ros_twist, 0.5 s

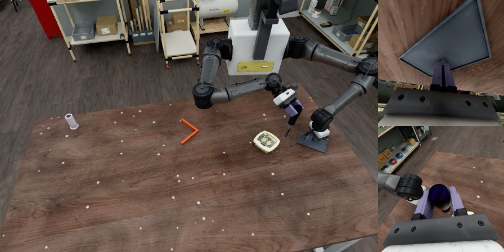R 501 101 1018, 69 58 -43, 64 -77 0, 37. L 482 289 787, -6 25 -97, -97 -24 0, 3. Base. Camera 1287 -385 1824, -66 -1 -75, 1 100 -2

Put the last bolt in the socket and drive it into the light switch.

right_twist: {linear: {x: 0.002, y: 0.000, z: -0.002}, angular: {x: 0.00, y: 0.00, z: 0.00}}
right_gripper: {position: 0.027}
left_twist: {linear: {x: 0.030, y: -0.069, z: 0.070}, angular: {x: -0.58, y: 0.19, z: -0.41}}
left_gripper: {position: 0.000}
cmd_vel: {linear: {x: 0.000, y: 0.000}, angular: {z: 0.000}}
